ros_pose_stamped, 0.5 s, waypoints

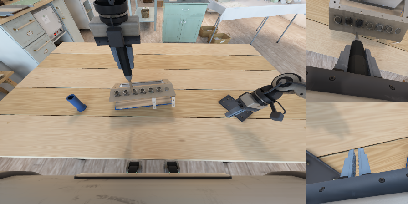R 345 -361 54, -6 40 -91, -15 90 41, 8. L 408 89 282, 0 0 -100, 8 -100 0, 28. Base. Head 0 55. Camera 112 0 490, 57 0 -82, 0 -100 0
right_pose: {position: {x: 0.3449, y: -0.3615, z: 0.0536}, orientation: {x: 0.078, y: -0.975, z: -0.207, w: 0.013}}
right_gripper: {position: 0.0080}
left_pose: {position: {x: 0.4082, y: 0.0894, z: 0.2824}, orientation: {x: -0.999, y: -0.038, z: 0.002, w: 0.000}}
left_gripper: {position: 0.0279}
base: {forward: 0.0000, left: 0.0000, turn_left: 0.000}
head: {pan: 0.000, tilt: 0.961}

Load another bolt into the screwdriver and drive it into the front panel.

right_pose: {position: {x: 0.3633, y: -0.4311, z: 0.0632}, orientation: {x: -0.206, y: -0.976, z: -0.061, w: 0.035}}
right_gripper: {position: 0.0090}
left_pose: {position: {x: 0.4228, y: 0.1161, z: 0.2704}, orientation: {x: -0.998, y: -0.062, z: 0.002, w: 0.001}}
left_gripper: {position: 0.0003}
base: {forward: 0.0003, left: 0.0001, turn_left: 0.001}
